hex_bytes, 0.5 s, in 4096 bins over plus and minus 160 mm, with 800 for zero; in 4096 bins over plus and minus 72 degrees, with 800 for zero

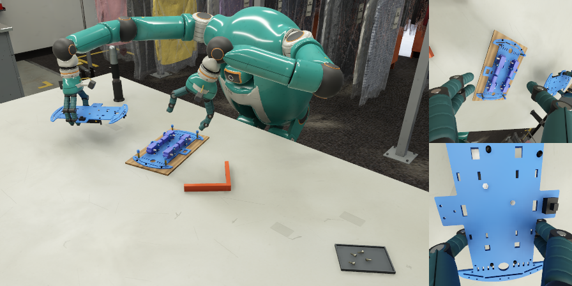R -471 573 1251, 6 100 -4, -15 -3 -99, 73, tips 0 -48 145, 12 43 145, -12 43 145. L -85 495 1079, -42 90 14, -89 -43 11, 91, tips 0 55 145, 12 -53 147, -12 -53 147. Base. Camera 651, 0 48 88, 100 0 0

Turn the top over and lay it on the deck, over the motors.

B278576CE816961A9189D8008008008008008008008008007A77C868D5DA752699464800800800800800800800800800800800800
